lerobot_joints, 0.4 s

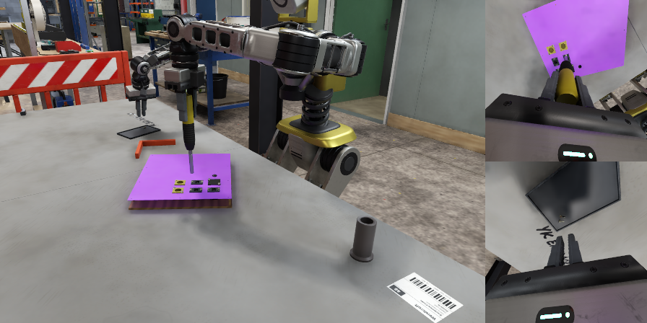R joints 97 85 -115 89 -104 74 -82, 371 -574 67, 0 -26 -97, 100 0 0, 10. L joints 98 25 -86 92 -82 97 8, 452 74 226, 0 0 -100, -87 -50 0, 30. Torso joints 365. Base. Camera 836 921 485, -50 -77 -39, -84 55 0
{"right_j1.pos": 96.9, "right_j2.pos": 84.9, "right_j3.pos": -114.6, "right_j4.pos": 88.6, "right_j5.pos": -104.5, "right_j6.pos": 73.6, "right_j7.pos": -82.1, "right_grip.pos": 9, "left_j1.pos": 98.1, "left_j2.pos": 25.2, "left_j3.pos": -86.5, "left_j4.pos": 92.1, "left_j5.pos": -82.5, "left_j6.pos": 96.7, "left_j7.pos": 7.5, "left_grip.pos": 27, "t1.pos": 365.2, "forward.pos": 0.0, "left.pos": 0.0, "turn_left.pos": 0.0}

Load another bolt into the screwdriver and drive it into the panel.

{"right_j1.pos": 95.4, "right_j2.pos": 84.6, "right_j3.pos": -113.9, "right_j4.pos": 85.9, "right_j5.pos": -98.6, "right_j6.pos": 71.7, "right_j7.pos": -74.8, "right_grip.pos": 16, "left_j1.pos": 98.1, "left_j2.pos": 25.1, "left_j3.pos": -86.4, "left_j4.pos": 92.1, "left_j5.pos": -82.4, "left_j6.pos": 96.8, "left_j7.pos": 7.5, "left_grip.pos": 19, "t1.pos": 365.3, "forward.pos": -0.2, "left.pos": 0.0, "turn_left.pos": 0.0}
